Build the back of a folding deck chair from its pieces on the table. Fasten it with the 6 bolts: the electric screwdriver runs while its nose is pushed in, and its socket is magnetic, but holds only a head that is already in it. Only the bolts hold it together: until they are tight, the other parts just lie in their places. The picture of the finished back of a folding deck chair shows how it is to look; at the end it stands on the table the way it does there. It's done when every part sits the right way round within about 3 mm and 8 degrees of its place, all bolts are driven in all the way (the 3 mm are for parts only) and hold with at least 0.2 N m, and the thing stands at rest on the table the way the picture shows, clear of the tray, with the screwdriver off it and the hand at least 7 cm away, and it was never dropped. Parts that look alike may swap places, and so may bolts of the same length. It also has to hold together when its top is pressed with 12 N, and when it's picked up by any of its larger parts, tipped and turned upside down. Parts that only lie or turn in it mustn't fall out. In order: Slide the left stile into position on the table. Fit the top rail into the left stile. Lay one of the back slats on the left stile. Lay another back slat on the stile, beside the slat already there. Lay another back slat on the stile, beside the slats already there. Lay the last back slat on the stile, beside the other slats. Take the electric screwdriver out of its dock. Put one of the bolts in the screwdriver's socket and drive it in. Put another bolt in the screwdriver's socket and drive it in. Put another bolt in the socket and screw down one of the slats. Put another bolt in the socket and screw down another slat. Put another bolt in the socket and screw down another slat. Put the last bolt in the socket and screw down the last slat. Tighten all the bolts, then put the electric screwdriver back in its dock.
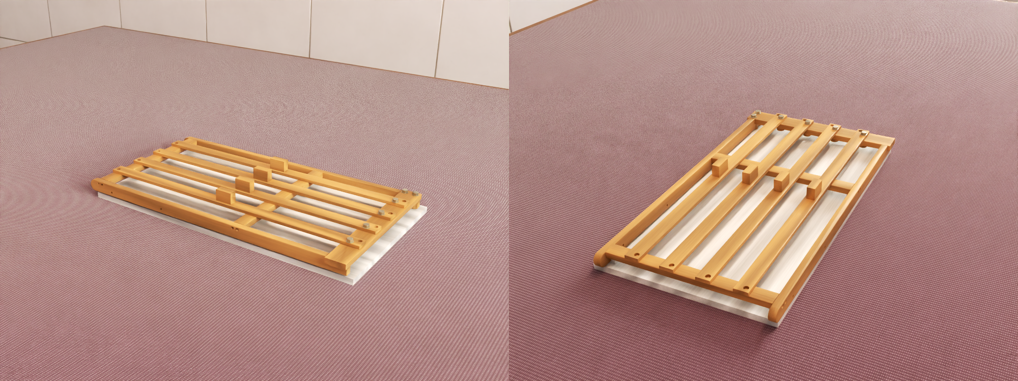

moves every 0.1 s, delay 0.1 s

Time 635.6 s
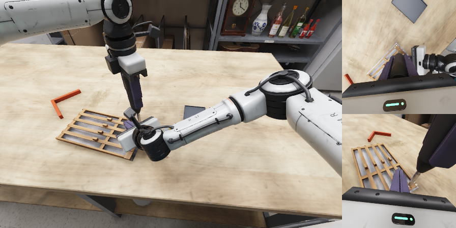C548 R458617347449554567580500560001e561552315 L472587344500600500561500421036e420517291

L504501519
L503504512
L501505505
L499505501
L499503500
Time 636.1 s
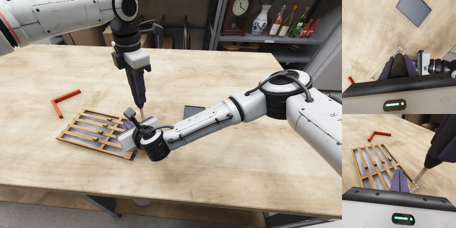C548 R458617347449553567580500560001e561552315 L474589351500600500561500421036e426520294

hold
hold
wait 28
L500500501
L500501501
L500502500
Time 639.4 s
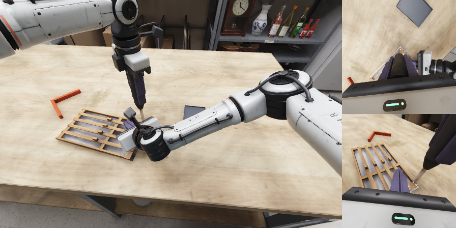C548 R458617347449553567580500560001e561552315 L474590352500600500561500421036e426521294

L499502500
L499502500
hold
L500502501
hold
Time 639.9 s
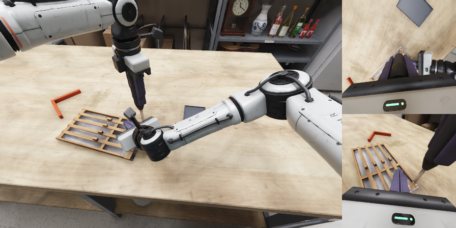C548 R458617347449553567580500560001e561552315 L473591352500600500561500421036e426521294

hold
L500503500
hold
L501503499
hold
